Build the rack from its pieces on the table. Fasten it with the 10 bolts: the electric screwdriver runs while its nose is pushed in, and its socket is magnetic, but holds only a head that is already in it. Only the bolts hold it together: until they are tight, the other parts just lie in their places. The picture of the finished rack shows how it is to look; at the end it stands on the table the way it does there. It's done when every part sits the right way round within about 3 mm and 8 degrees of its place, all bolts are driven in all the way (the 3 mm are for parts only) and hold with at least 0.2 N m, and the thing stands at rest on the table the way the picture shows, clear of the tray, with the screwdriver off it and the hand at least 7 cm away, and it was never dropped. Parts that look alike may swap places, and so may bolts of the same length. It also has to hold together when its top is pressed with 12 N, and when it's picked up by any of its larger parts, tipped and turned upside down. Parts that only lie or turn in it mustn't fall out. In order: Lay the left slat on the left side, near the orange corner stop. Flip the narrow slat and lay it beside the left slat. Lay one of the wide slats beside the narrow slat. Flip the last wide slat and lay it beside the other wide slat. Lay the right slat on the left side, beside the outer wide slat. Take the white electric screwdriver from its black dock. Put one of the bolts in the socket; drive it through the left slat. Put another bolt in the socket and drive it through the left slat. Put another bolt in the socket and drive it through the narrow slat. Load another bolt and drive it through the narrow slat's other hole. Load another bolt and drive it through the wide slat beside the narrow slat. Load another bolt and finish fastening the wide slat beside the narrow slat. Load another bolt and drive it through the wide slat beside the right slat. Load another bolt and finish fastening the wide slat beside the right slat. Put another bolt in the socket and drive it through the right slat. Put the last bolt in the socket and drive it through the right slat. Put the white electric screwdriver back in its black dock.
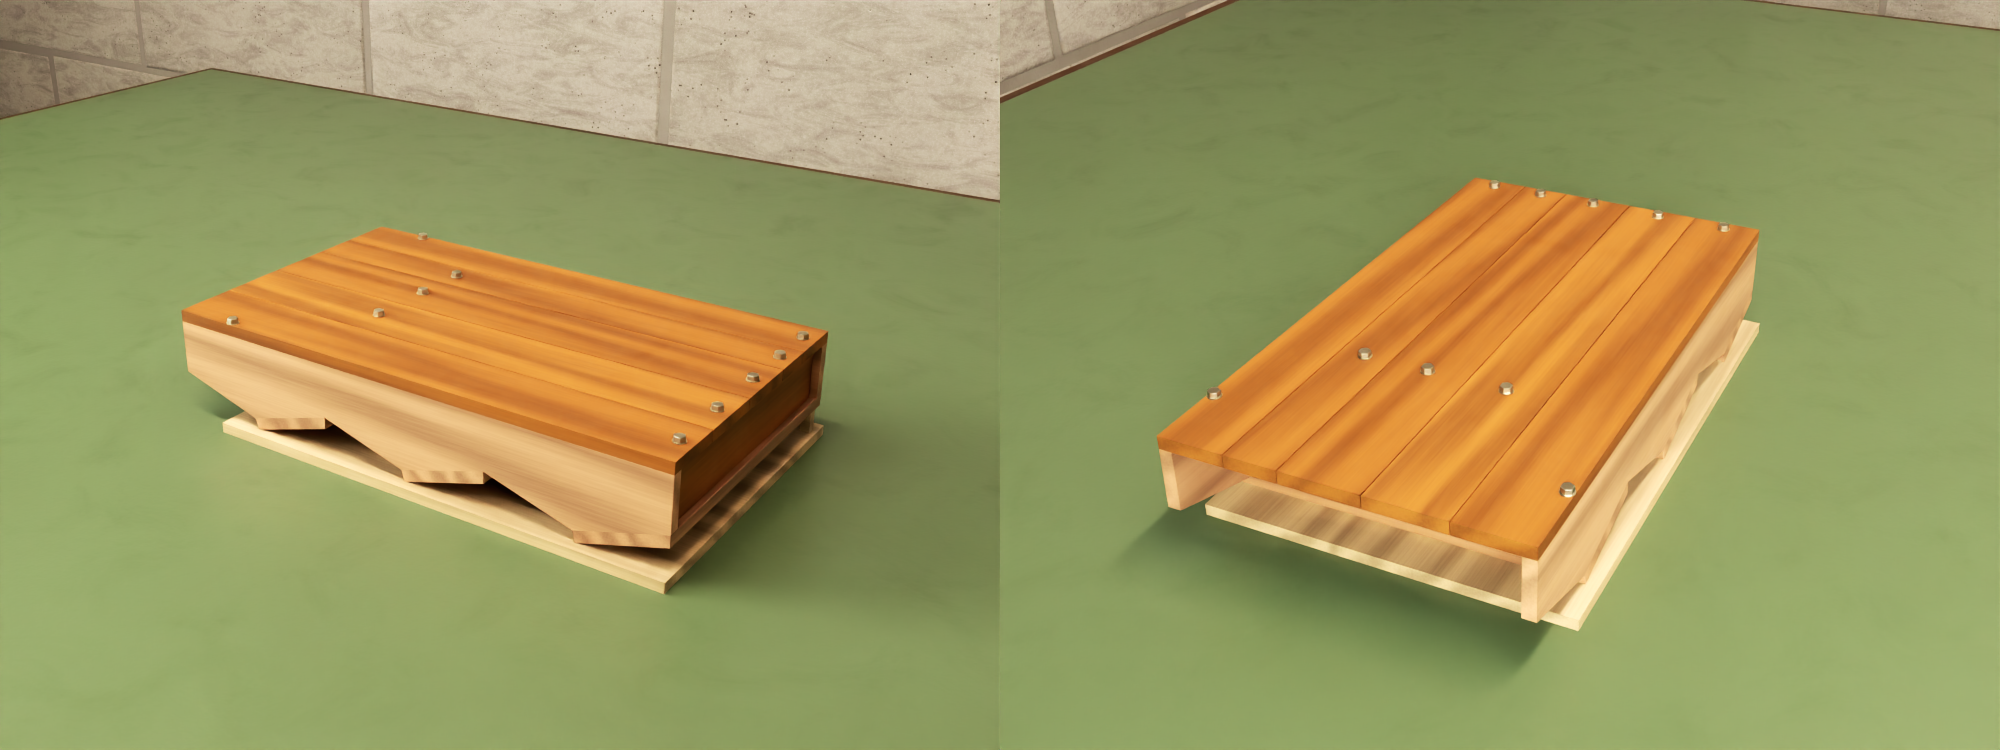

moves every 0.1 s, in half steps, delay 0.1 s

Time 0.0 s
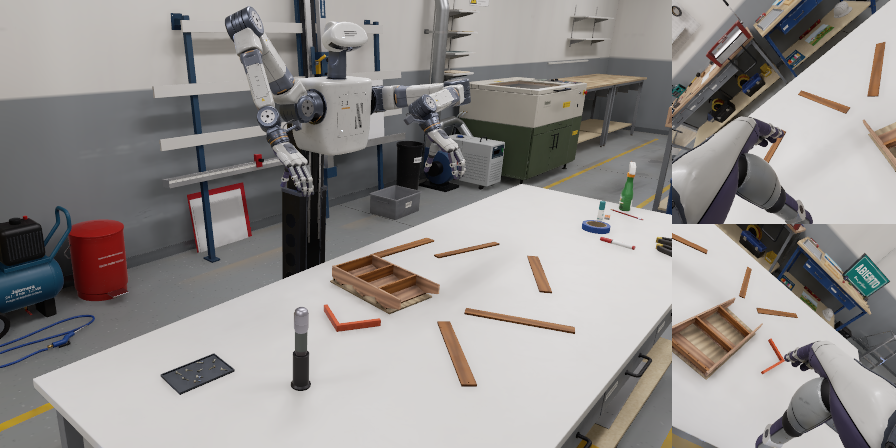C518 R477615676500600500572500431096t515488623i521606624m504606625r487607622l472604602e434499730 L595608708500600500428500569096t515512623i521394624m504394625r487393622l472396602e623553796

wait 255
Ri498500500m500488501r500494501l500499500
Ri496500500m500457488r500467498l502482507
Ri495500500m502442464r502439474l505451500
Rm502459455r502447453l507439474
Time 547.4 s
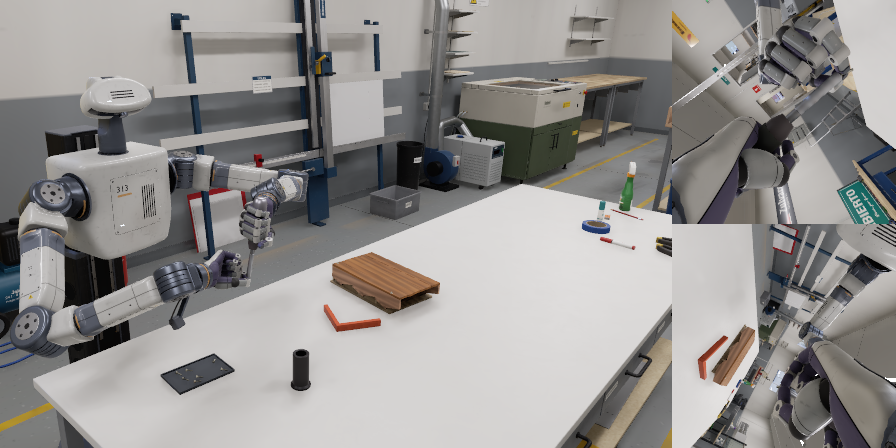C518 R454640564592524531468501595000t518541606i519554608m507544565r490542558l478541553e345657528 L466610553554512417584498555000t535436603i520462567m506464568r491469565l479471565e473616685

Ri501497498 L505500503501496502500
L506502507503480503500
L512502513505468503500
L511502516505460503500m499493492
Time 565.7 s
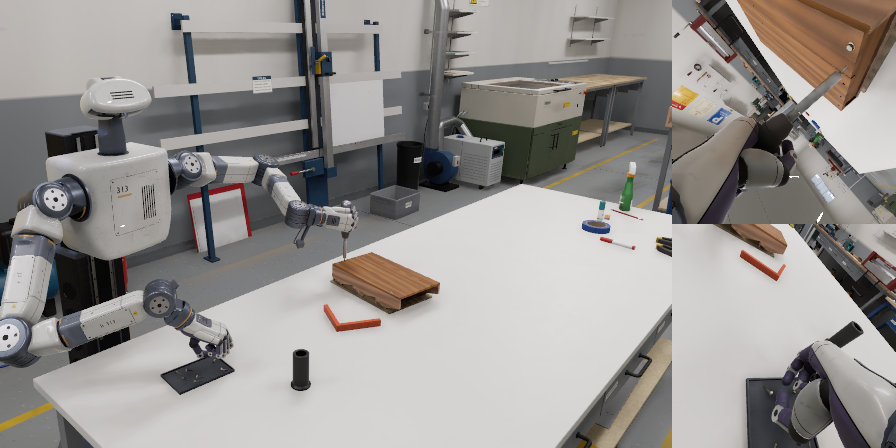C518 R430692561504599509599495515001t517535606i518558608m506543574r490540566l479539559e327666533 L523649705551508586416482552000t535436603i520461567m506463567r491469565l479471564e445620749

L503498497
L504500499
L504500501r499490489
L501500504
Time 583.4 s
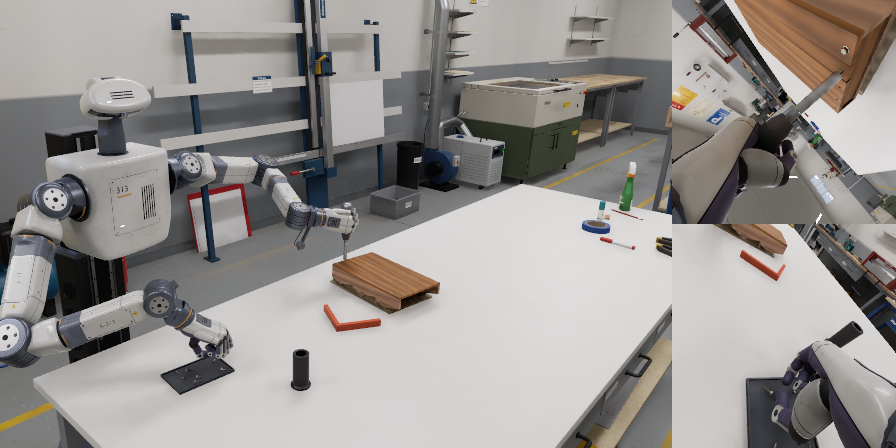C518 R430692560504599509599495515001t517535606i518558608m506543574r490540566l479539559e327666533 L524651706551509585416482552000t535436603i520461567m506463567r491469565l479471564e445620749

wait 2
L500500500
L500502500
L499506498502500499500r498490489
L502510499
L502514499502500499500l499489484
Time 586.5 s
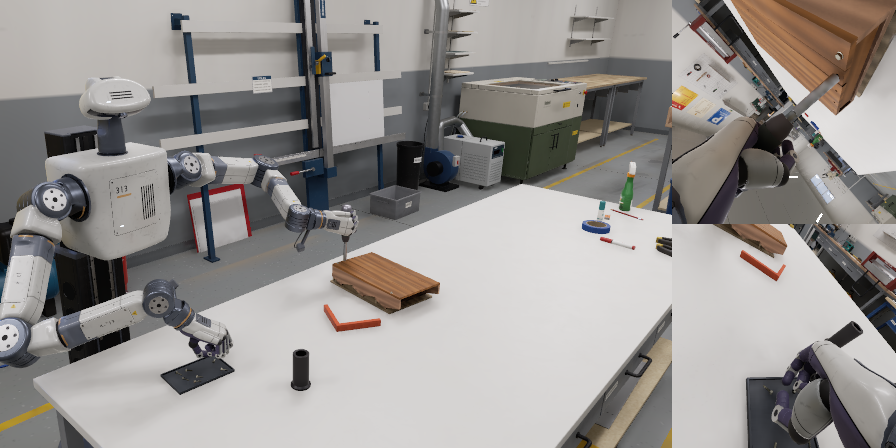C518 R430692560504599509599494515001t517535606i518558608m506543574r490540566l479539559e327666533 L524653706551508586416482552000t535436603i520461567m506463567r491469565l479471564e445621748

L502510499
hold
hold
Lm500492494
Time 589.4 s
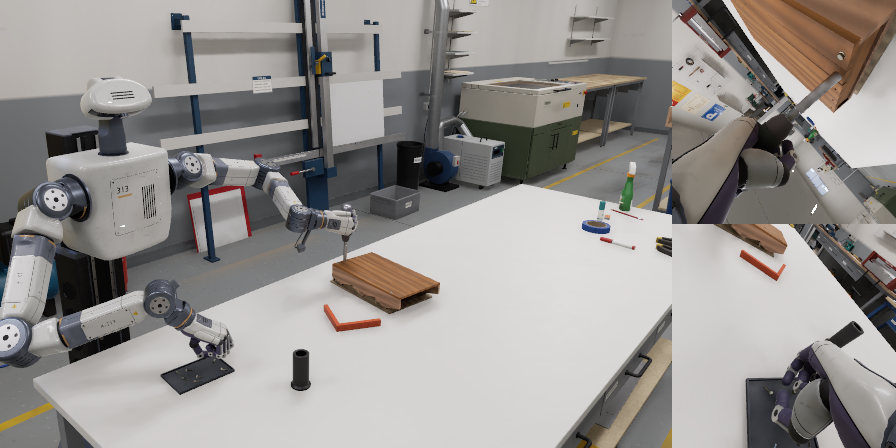C518 R430693561504599509599495515001t517535606i518558608m506543574r490540566l479539559e327667533 L523652706547508588414482547000t535436603i520461567m505463567r491469565l479471564e445623747

L499490502
L500494500i500494491r498490489
hold
hold
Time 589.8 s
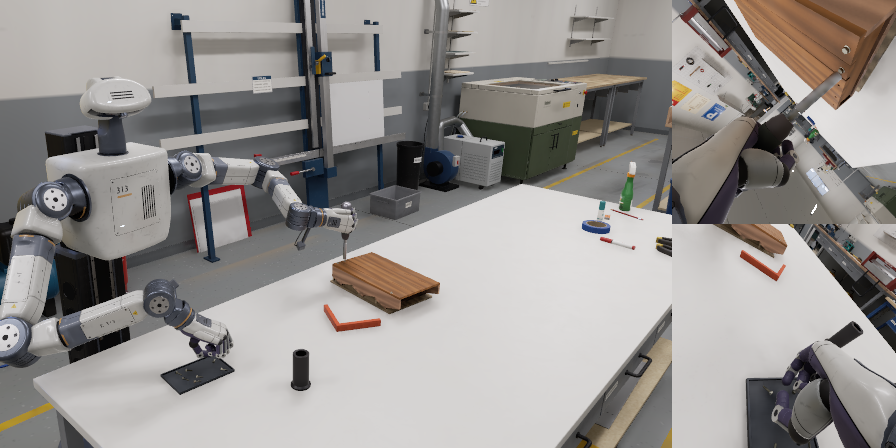C518 R430692560504599509599495515001t517535606i518558608m506543574r490540566l479539559e327666533 L523651706547508588414482548000t535436603i520461567m505463567r491469565l479471564e445622747

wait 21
Lr499490489
hold
hold
Ll499489483
hold
hold
hold
hold
hold
hold
hold
Li500495491r499489490
hold
hold
hold
hold
hold
hold
Lm500493492l500488484
hold
hold
hold
Li501495491m500493493
Lr498490489
Ll499489484
hold
hold
hold
hold
Li500494491
Ll499489484
hold
hold
hold
Lm499492493
hold
hold
hold
hold
hold
hold
hold
hold
hold
Lr499489490
Li500494491
hold
hold
Ll499489484
Lm500492493
hold
hold
hold
hold
hold
hold
hold
hold
hold
hold
hold
hold
hold
Lr498490489
hold
hold
hold
hold
hold
Lr499490489
hold
R499502502500502500500
R497506505
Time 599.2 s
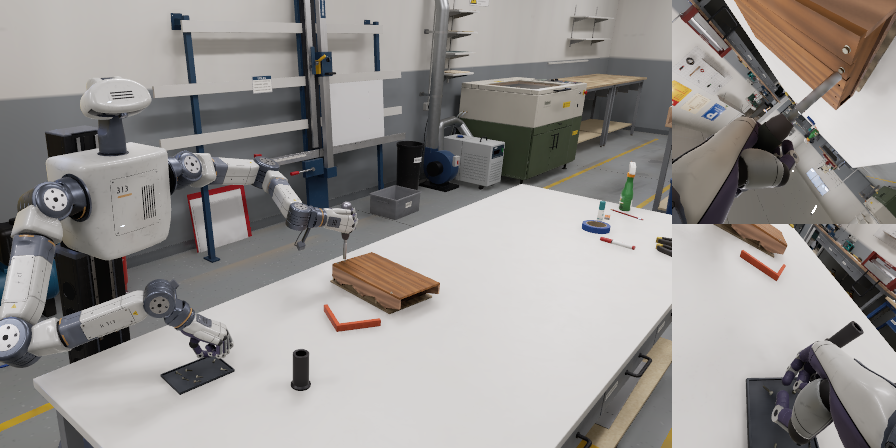C518 R430692560504599509599495515001t517535606i518558608m506543574r490540566l479539559e327666533 L523651706547508588414482548000t535436603i520461567m505463567r491469565l479471564e445622747

R498508509500504500500
R500508508
R500508508500504500500
R498510507
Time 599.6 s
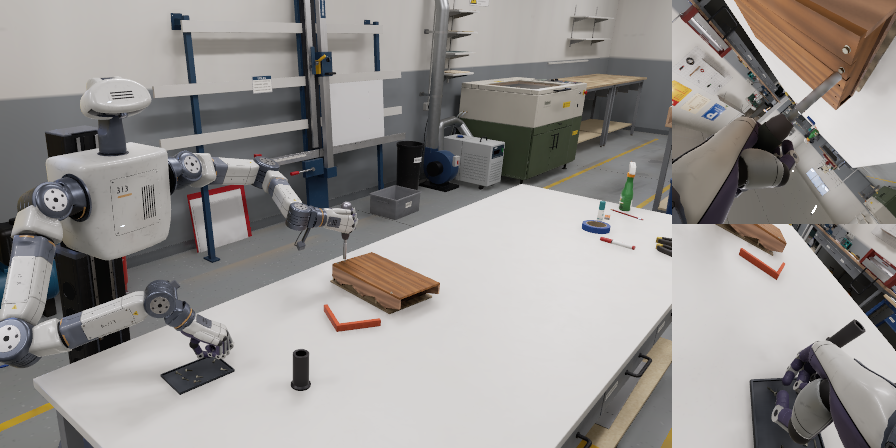C518 R430694562504599509599495513001t517535606i518558608m506543574r490540566l479539559e327667535 L523651706547508588414482548000t535436603i520461567m505463567r491469565l479471564e445622747

R498510509500504500500 Lm500493493
R498510509
R498508507500502500500
R497510505500502500500
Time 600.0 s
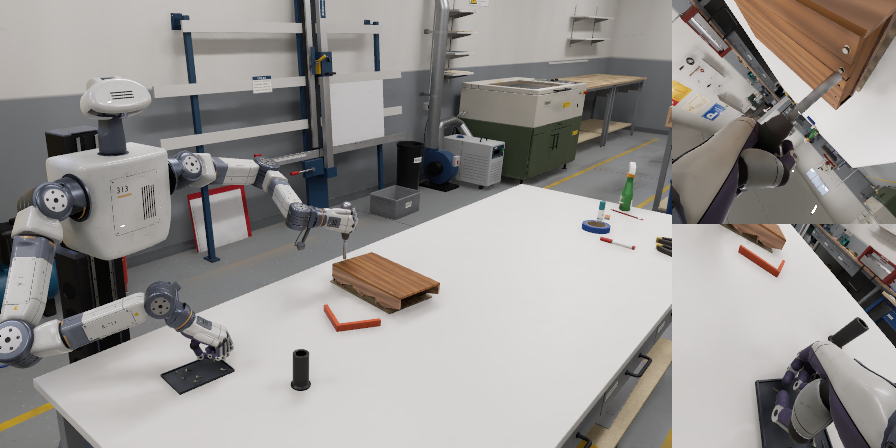C518 R430696563504600509599495511001t517535606i518558608m506543574r490540566l479539559e326669536 L523651706547508588414482548000t535436603i520461567m506463567r491469565l479471564e445622747

R499510502
R499510502 Ll499488484
R500510500 Lr499489490
R500510500
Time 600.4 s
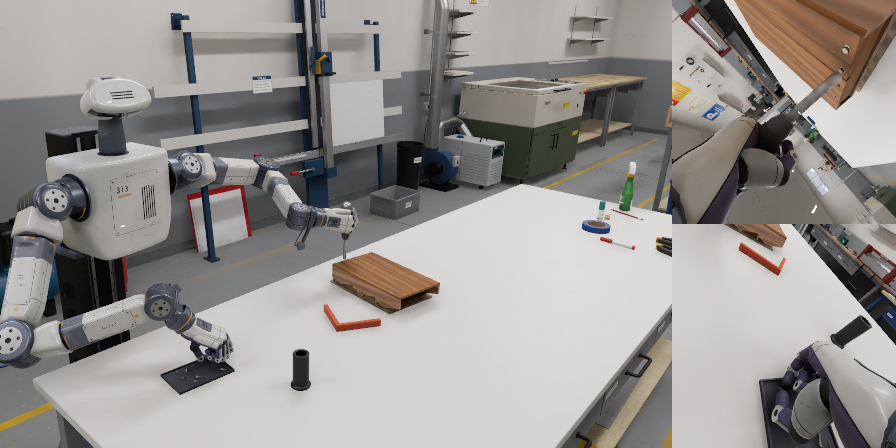C518 R430698564504600509599495510001t517535606i518558608m506543574r490540566l479539559e326670537 L523651706547508588414482548000t535436603i520461567m506463567r491469565l479471564e445622747

R498512501
R498498501i500501501
hold
Ri500501502
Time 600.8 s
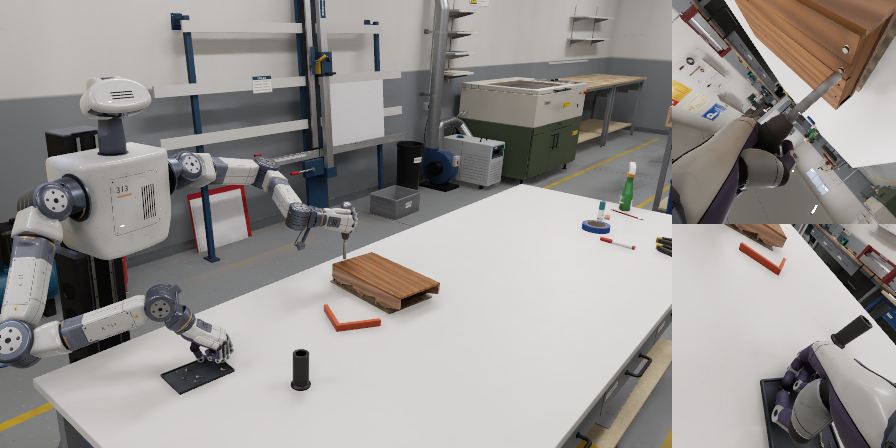C518 R430698564505599509599495510001t517535606i518558607m506543574r490540566l479539559e326670537 L523651706547508588414482548000t535436603i520461567m506463567r491469565l479471564e445622747

Ri500501500
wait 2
Ri500499500
hold
Lr498490489
R498502499
R496504499 Li501494491
R493506498
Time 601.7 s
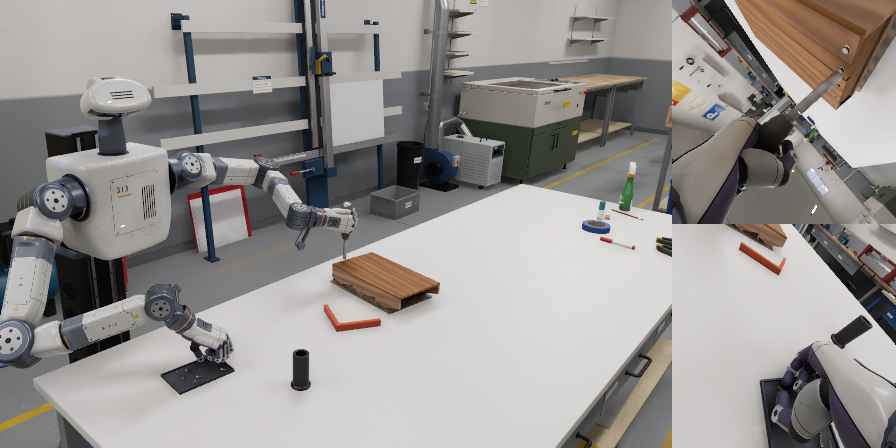C518 R430698564504600509599495510001t517535606i519558608m506543574r490540566l479539559e326670537 L523651706547508588414482548000t535436603i520461567m506463567r491469565l479471564e445622747

R491506498
R491506498 Lm499493493
Rt500503499i500498499m500500499r500500499l500500499
Rt501505498i501495498m500500497r500500497l500500497
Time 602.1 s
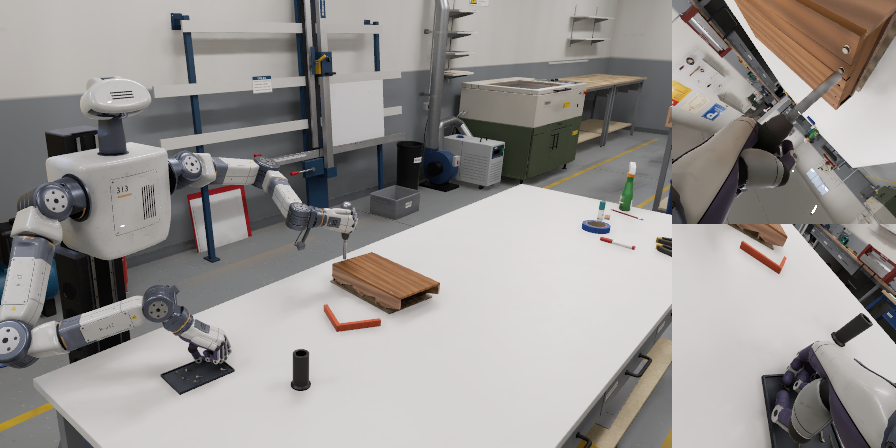C518 R428698564504600509599495510001t517535606i519558607m506543574r490540566l479539559e324670537 L523651706547508588414482548000t535436603i520461567m505463567r491469565l479471564e445622747

R500504500t501506497i501495497m500500497l501500497
Ri501496498m500500497r500500497l501501497
R500500500i500497499m500500497r500500497l501501498
Rm500500497r500500497l500500498
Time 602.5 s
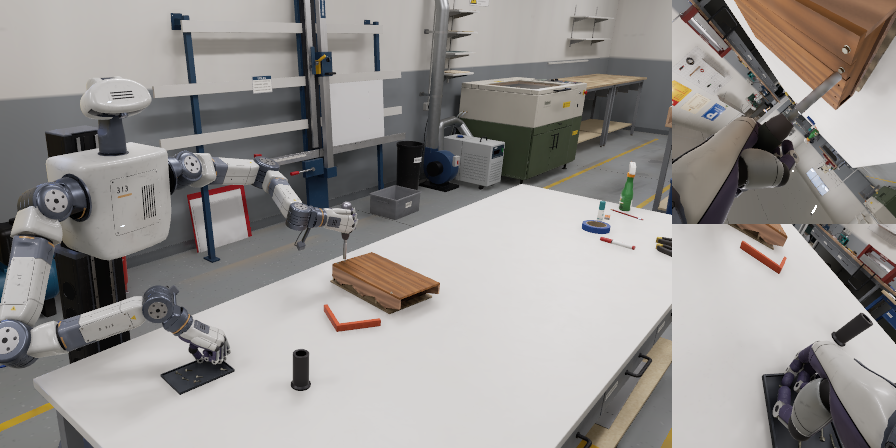C518 R428699564505599509599494510000t518540604i519554605m506544571r490540562l479539556e324670537 L523651707547508588414482548000t535436603i520461567m505463567r491469565l479471564e445622747

Rt500502499m500500497r500500497l500500498 Li500494492
Rt500503499i500497499m500500497r500501497l500500498
Rm500500497l500501498
Rt500502500i500498500m500500497r500501497l500501498
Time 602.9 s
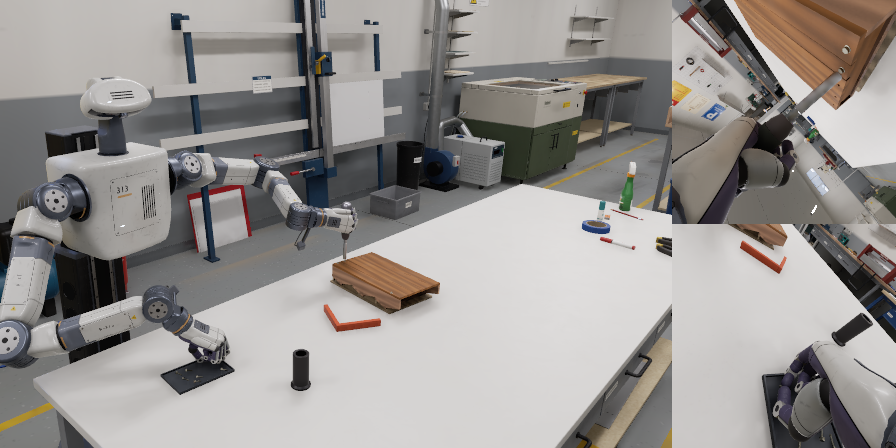C518 R428698564504600509599495510000t518540604i519554606m506544567r490541559l479540553e324670537 L523651706547508588414482548000t535436603i520461567m505463567r491469565l479471564e445622747

Rt499497502i499502502m500501498r499501499
Rm500500502r499500502l500500502 Lr499489490
Rt500498501m500500505r500499505l500499504
Rt500502499i500499499m500500506r500499505l500499505 Lm500492493
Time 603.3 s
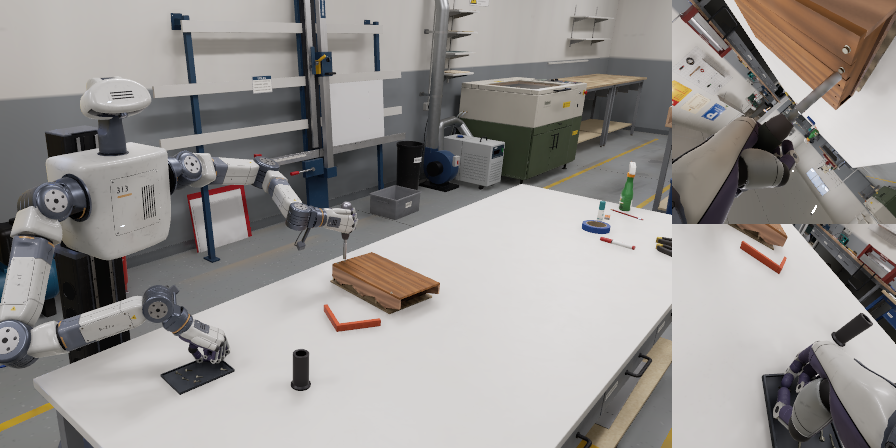C518 R428698564504599509599495510000t517538606i519554607m507544565r490542557l479541552e324670537 L523651706547508588414482548000t535436603i520461567m505463567r491469565l479471564e445622747

R500504500t501505498i501496498m500500502r500500502l500500502
Rt501506497i501495497m500500498r500501498l500501498
Li500494491r499490489
Rm500500497r500501497
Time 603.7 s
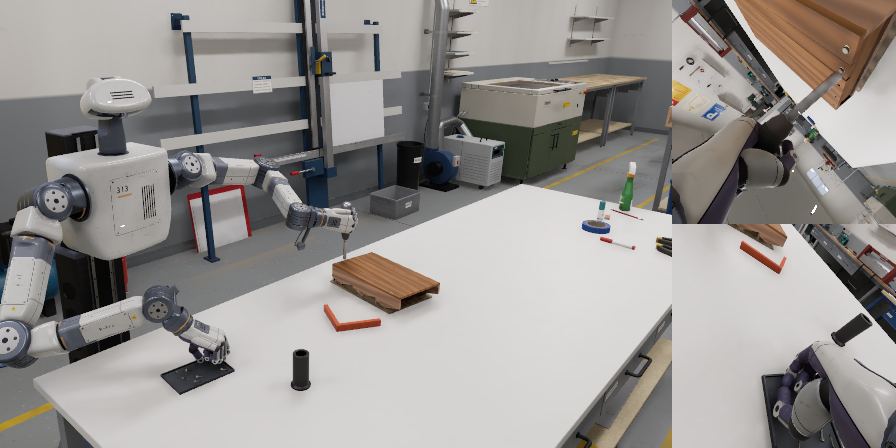C518 R429698564505599509599494510000t518540605i519553606m507544569r490541561l478540555e324670537 L523651706547508588414482548000t535436603i520461567m505463567r491469565l479471564e445622747

Rm500500497r500501497l500501498
Rm500500497
Rr500501498l500501498
Rm500501498
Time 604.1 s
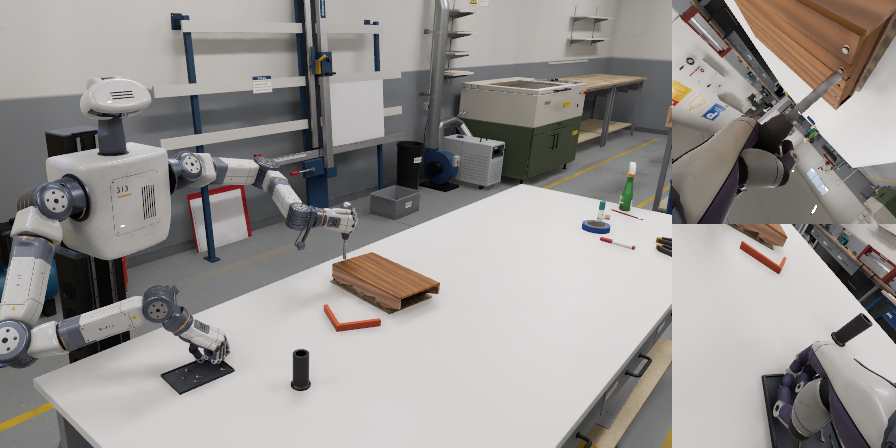C518 R429698564505599509599494510000t518540605i519553606m507544564r490542557l478542552e324670537 L523651706547508588414482548000t535436603i520461567m505463567r491469565l479471564e445622747

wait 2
Lm500493493
hold
R498500501t500503499i501497499 L500494500
R498496501 L500486500
R498490501t500502499i500498499 L497476497
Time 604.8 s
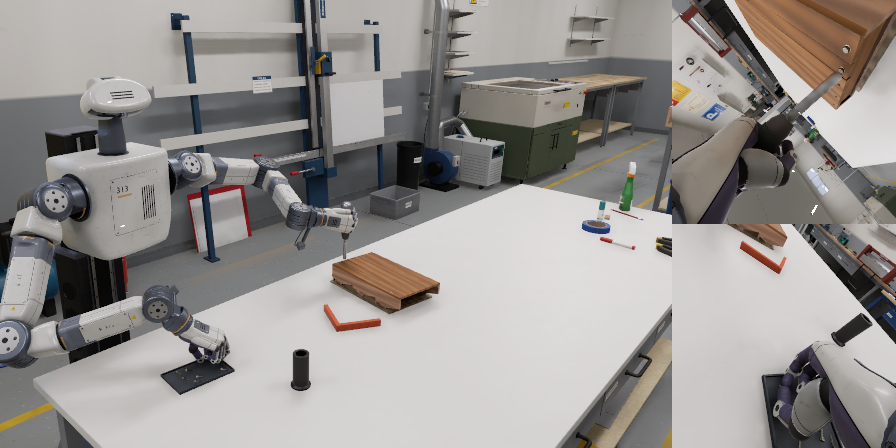C518 R428698564505599509599495510000t518540605i519553607m507545563r490543556l478542551e324670537 L523650707547508588414482548000t535436603i520461567m506463567r491469565l479471564e445622747

R500482500i500497499m500500501 L495470491498502501500
R500470500r500500501l501499501 L490462480498508501500
R499460498498498499500i500498499m500500502 L486456465498512501500r498490489
R501452498494492500500 L477454444496518499500
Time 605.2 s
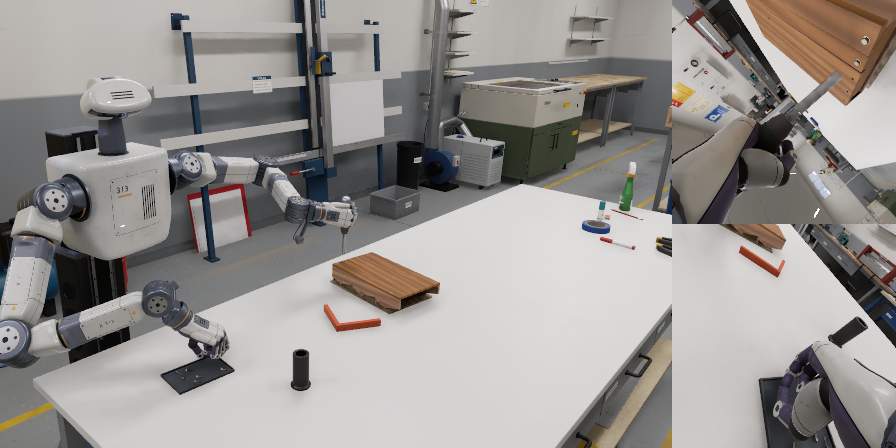C518 R428694564504600509599495510000t518540605i519553607m507545564r490543557l478541552e325669536 L522644704550508586416482550000t535436603i520461567m506463567r491469565l479471564e445620748

R501450498489486499500r500499501l500500501 L471454429496522501500
R501452498485480498500t500502499 L466454420496526501500
R501458498480474497500 L468454418496528501500
R502462499478470496500m500500501 L470452417496528499500
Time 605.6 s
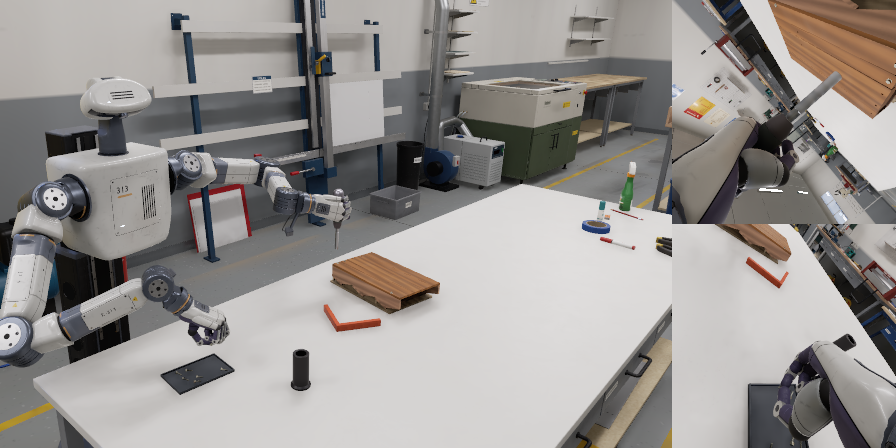C518 R429685563505600501598495521000t518540605i519553607m507545565r490542558l478541553e328665532 L517635690562510577424483563000t535436603i520461567m506463567r491469565l479471564e447621746

R502466499476470495500 L470454417496528501500i501495491
R499466498477470492500 L467456416496526501500
R499464498476468490500 L465456416496526501500
R499464496478468490500 L465456416496528501500
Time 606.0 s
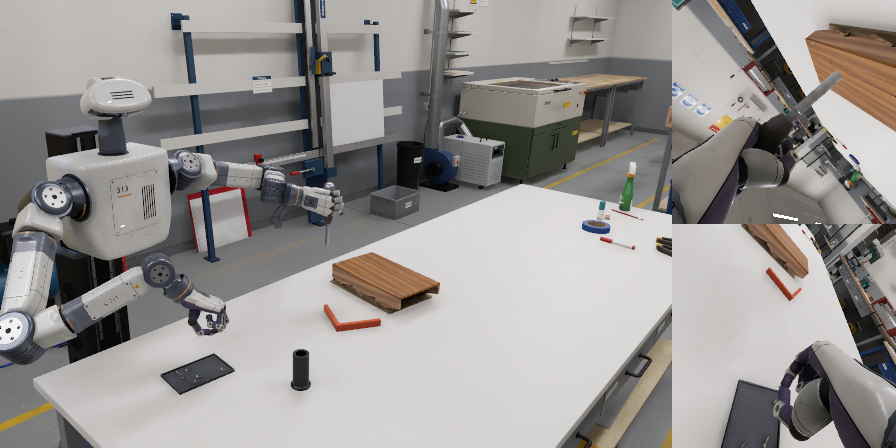C518 R429678562511599487591496541000t518540605i519553607m507545566r490542558l478541553e332660528 L511627673576512564438484576000t535436603i520461567m506463567r491469565l479471564e450625741

R499466496478468488500 L468456420496528501500
R498466494480468487500 L470456419496528501500e530510452
R498466494479468485500 L470454417496528501500
R498466494481470485500 L469452415496528501500i500494491
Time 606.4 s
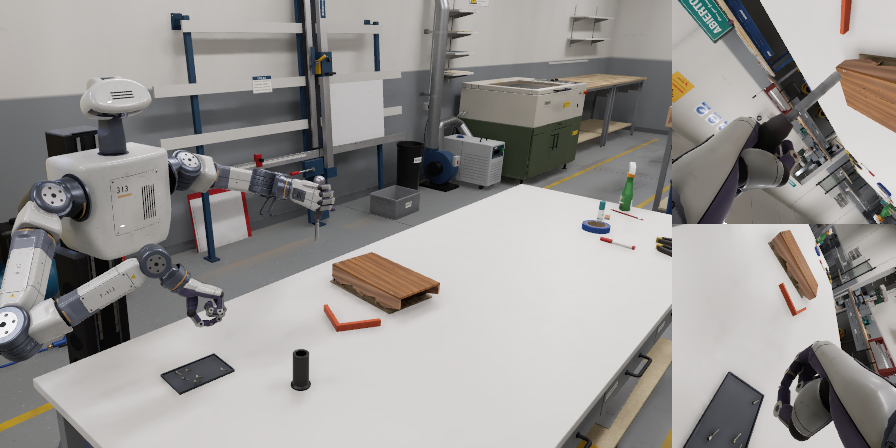C518 R429671561523594475579496561000t518540605i519553607m507545566r490542558l478541553e332656524 L505618656586513549453486587000t535436603i520461567m506463567r491469565l479471564e456629732

R498466494480470483500 L467454416497528503500
R498466494482468482500 L467456416497528503500
R498468494484468482500 L465460416497528503500r499489490
R500470494484468482500 L466468418496528501500
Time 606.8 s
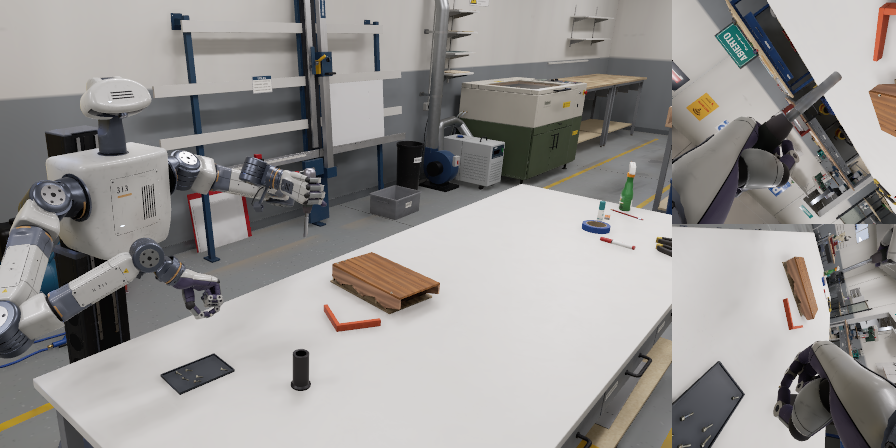C518 R430664560539587470564497577000t518540605i519553607m507545566r490542558l478541553e329651521 L499609638594515531471487595000t535436603i520461567m506463567r491469565l479471564e463631719

R504472493486470479500 L468476418496530501500
R509476495486470479500 L467482414496530501500
R513478494488468479500r500500501 L466484412496530501500
R517478493489468476500 L465488408496532501500
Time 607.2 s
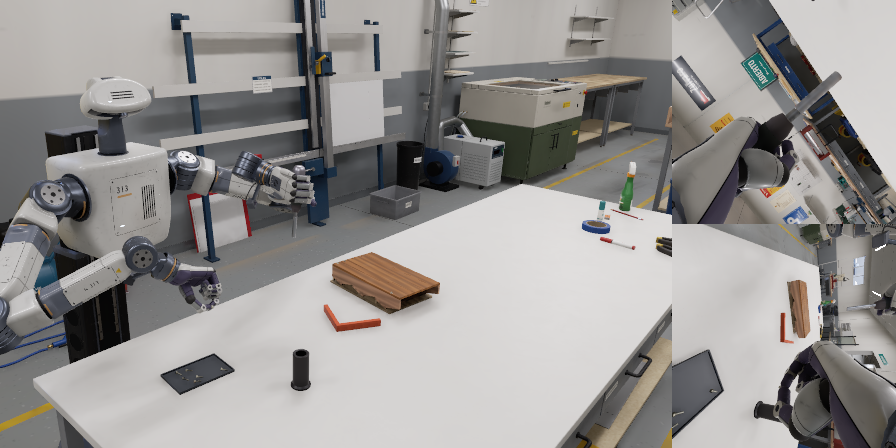C518 R432658559557577472546498589000t518540605i519553607m507545566r490542558l478541553e325648519 L493605621598516512490489599000t535436603i520461567m506463567r491469565l479471564e467632707

R517480493491468476500 L467490410496532501500m499493493
R515482494491468476500 L466492412496532501500
R515482494491468476500 L468494411496532501500
R517482493493468475500 L468496411496532501500
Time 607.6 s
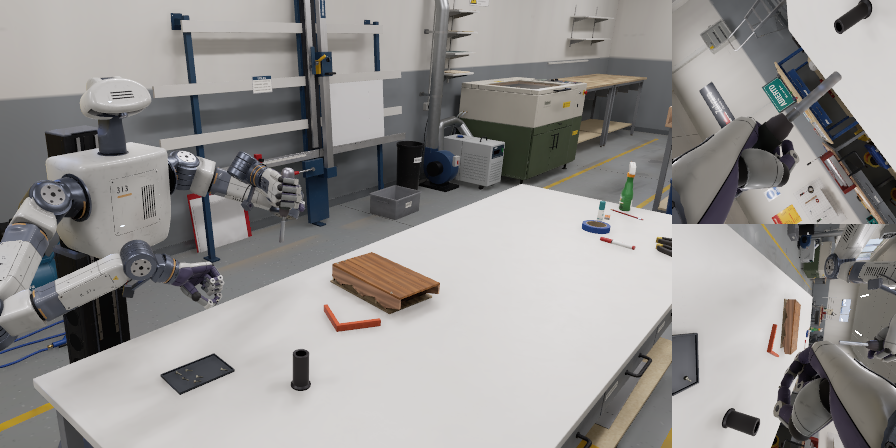C518 R435654558574565482526498597000t518540605i519553607m507545566r490542559l478541553e323646518 L487603602598516491511491599000t535436603i520461567m505463567r491469565l479471564e468633695

R517482495495468476500 L468498411497530503500
R517480495497468474500 L469496413497530503500
R515480496498468473500 L469494413497532503500r499490489
R517482493498468473500 L469492413496532501500m500493493
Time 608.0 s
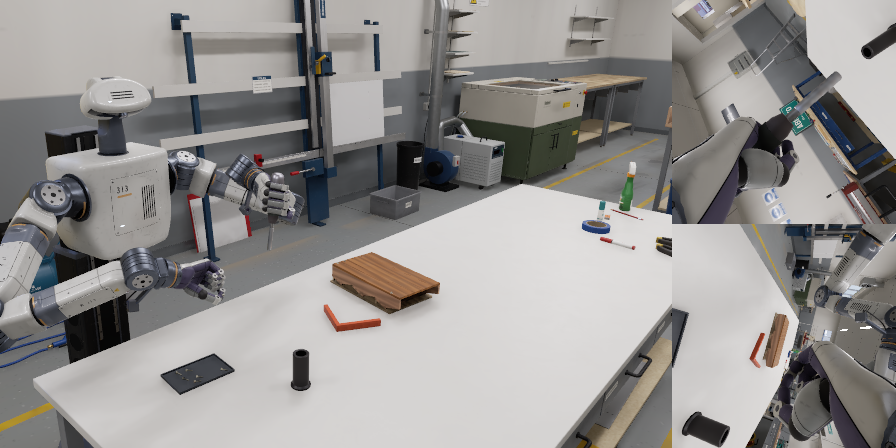C518 R439650558586551497504499600000t518540605i519553607m507545566r490542559l478541553e323647519 L480603584594517471530493595000t535436603i520461567m505463567r491469565l479471564e468634685

R519482492501468475500 L468494411497532503500
R520482490501468475500 L467496416497530503500
R521480492503468474500 L471500421497528503500
R522480498503472476500 L478504438497522503500
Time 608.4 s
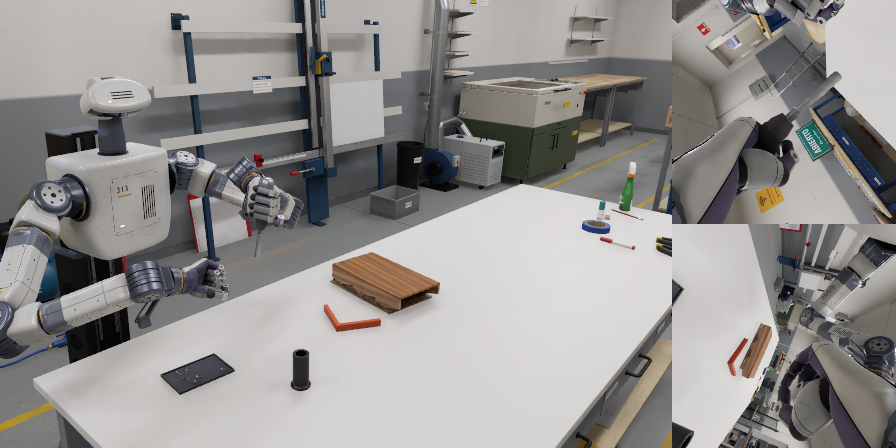C518 R443646557592536517482499598000t518540605i519553607m507545566r490542559l478541553e328652522 L474602566586517452549496587000t535436603i520461567m505463567r491469565l479471564e468634675

R526480505503478482500 L485510456499516502500
R531484514503486489500 L491514478
R534486523500492494500t500502500 L497520490
R533488526499496496500 L499520498500502500500
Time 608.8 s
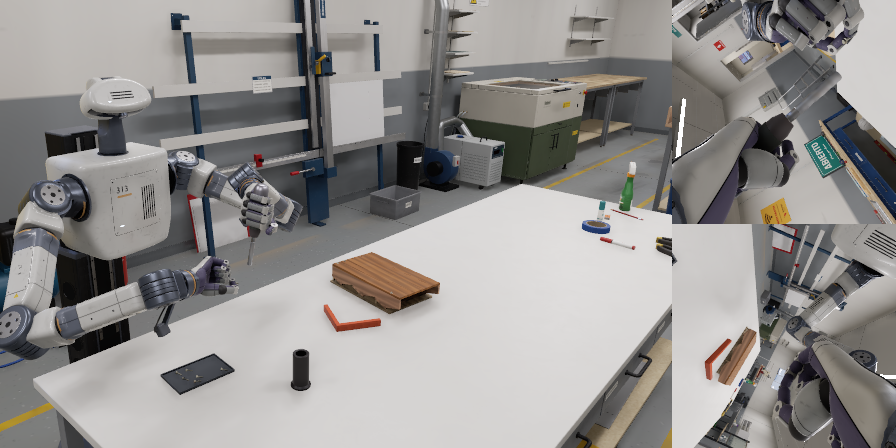C518 R448642558592525530469499595000t518540605i519553607m507545566r490542559l478541553e337655525 L471604558581517444557497582000t535436603i520461567m505463567r491469565l479471564e467634671

R528488525 L500518500r498490490
R521492521i501497499 L500512500501502502500
R515494514t500502499 L502508499
L502502499502500501500
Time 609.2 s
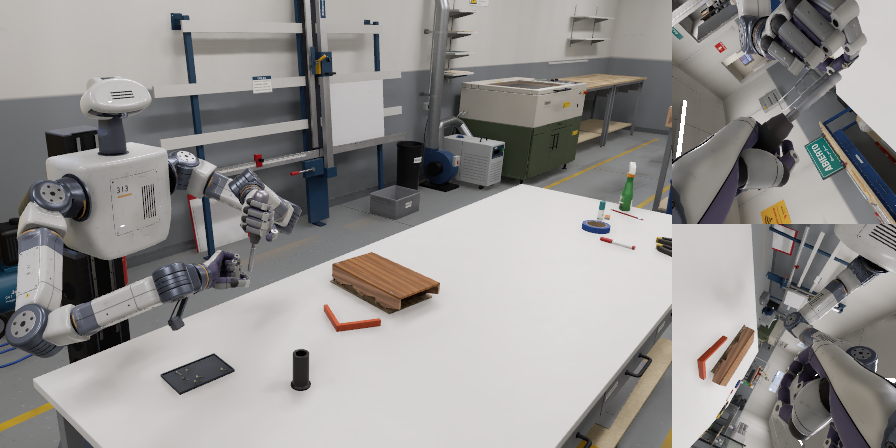C518 R454640563592524532467500595000t518540606i519553607m507545566r490542559l478541553e344655526 L471607558581517444558497582000t535436603i520461567m505463567r491469565l479471564e466637672

L500500500
hold
hold
hold
hold
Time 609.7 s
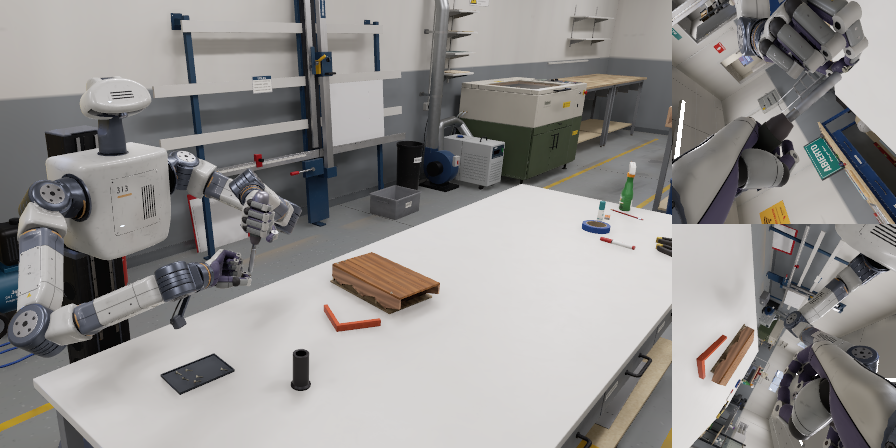C518 R454639564592524531468500595000t518540606i520553608m507545566r490542559l478541553e345655526 L471608558581517444558496582000t535436603i520461567m505463567r491469565l478471564e466636672

hold
hold
hold
Ll498489484
hold
hold
Ll500488484
Ll499488484
hold
Lr499490490
hold
hold
hold
hold
hold
hold
hold
Li500494492l499488484
hold
Lm500492493
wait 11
Li501494491
hold
hold
L500500500
Rt501502499 L500506500
L500508500
L500508500i500494491
L500504500m500493493
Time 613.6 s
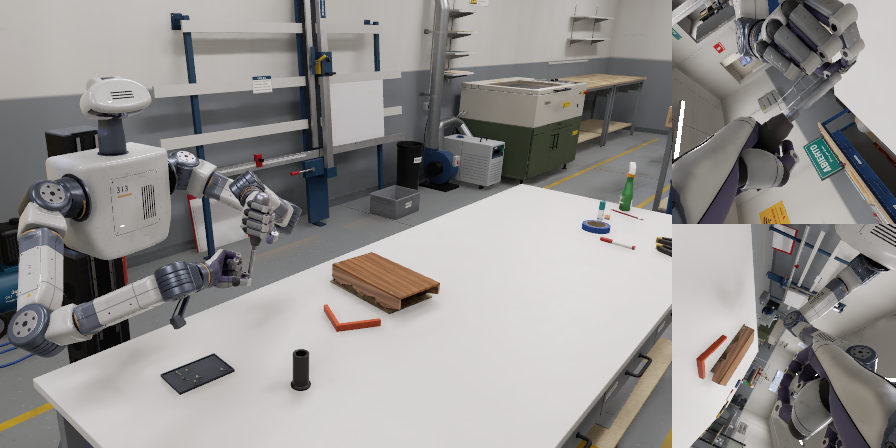C518 R454639564592524531468500595000t518540606i520553608m507545566r490542559l478541553e345655526 L471609557581517444558496582000t535436603i520461567m506463567r491469565l479471564e466637672

hold
L498502501
L496502499l500488484
hold
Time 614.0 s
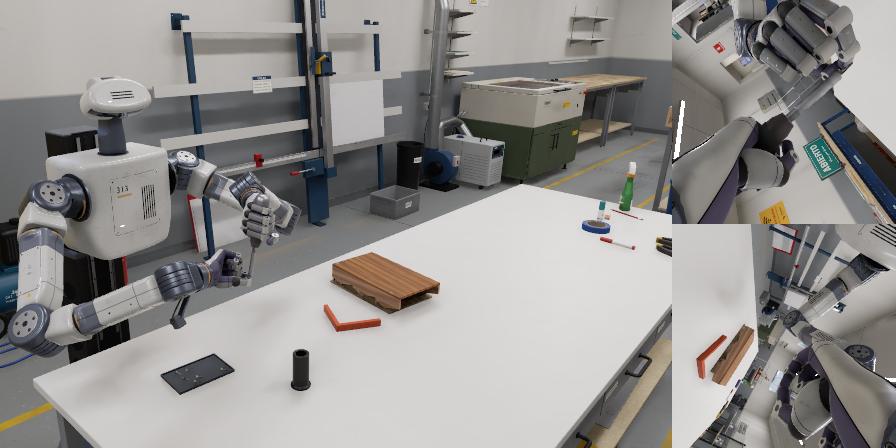C518 R454639564592524531468500595000t518540606i520553608m507545566r490542559l478541553e345655526 L472610557581517444558496582000t535436603i520461567m506463567r491469565l479471564e466638672

L497500497501502502500
L497500497500508500500
L496502495498514501500l499489484
L494502493496522499500
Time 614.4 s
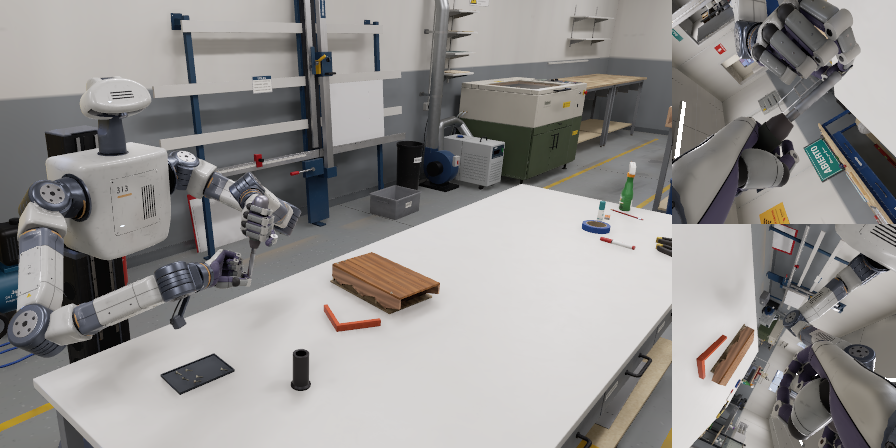C518 R454639563592524531468500595000t519540606i520553608m507545566r490542559l478541553e345655526 L471610557580517442559496581000t535436603i520461567m506463567r491469565l479470564e466638672

L491502492496532499500
L489500491496540499500
L488498489494542500500l499489484
R500498500i500497498 L488498489494538500500
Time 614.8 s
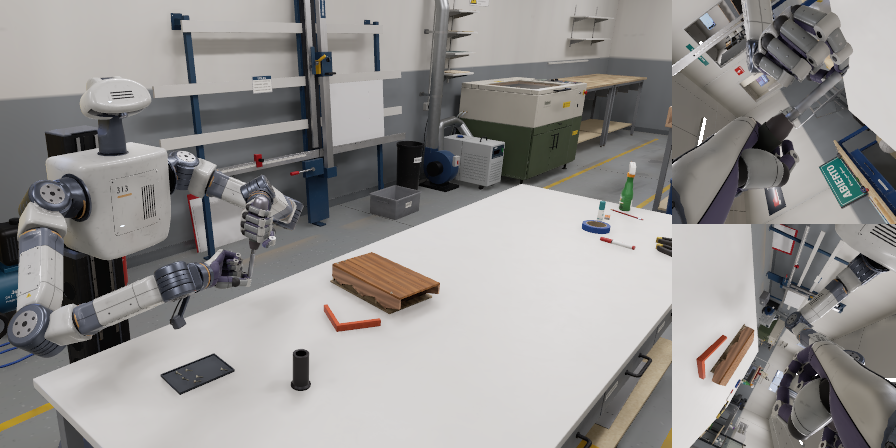C518 R454639564592524531468500595000t519540606i520553608m507545566r490542559l478541553e345655526 L469610555567514427574497568000t535436603i520461567m506463567r491469565l479471564e468634678

L491498490496530499500e517448522
R500498500t499502499 L497498497m499493493
L502498501501500502500e504486505
L506500507503484503500
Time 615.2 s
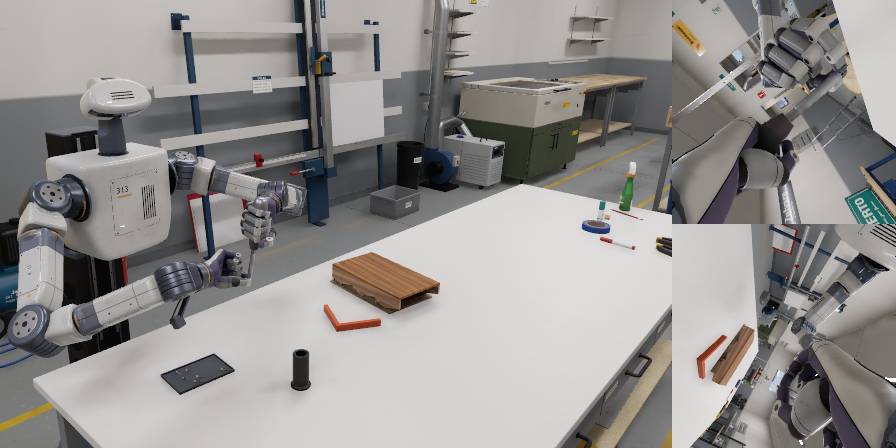C518 R454639563592524531468500595000t519540606i519553608m507545566r490542559l478541553e345655526 L467610552552510415586498552000t535436603i520461567m506463567r491469565l479471564e471625683

L509500510505472503500
L508502512507462502500
L510500512507458504500
L508500514507458504500
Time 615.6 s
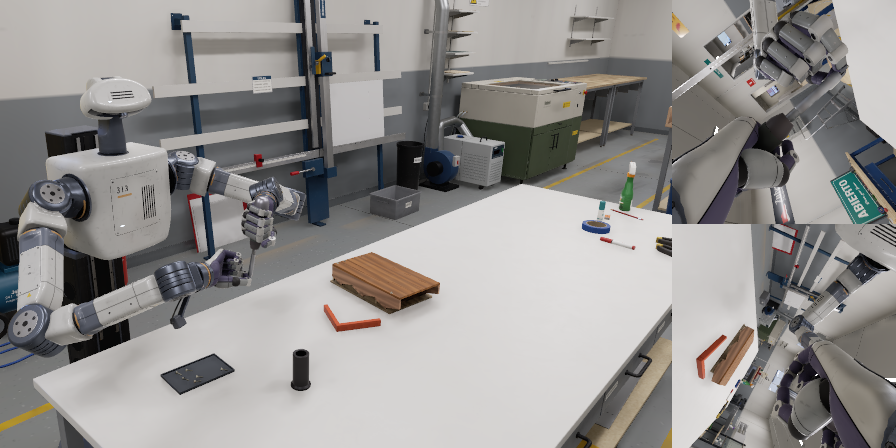C518 R454639564592524531468500595000t519540606i519553608m507545566r490542559l478541553e345655526 L469610554564513424576498564000t535436603i520461567m505463567r491469565l479471564e469630680

L506500515507458504500
L504500515507458502500
L506500515507458502500
L504500513507460502500
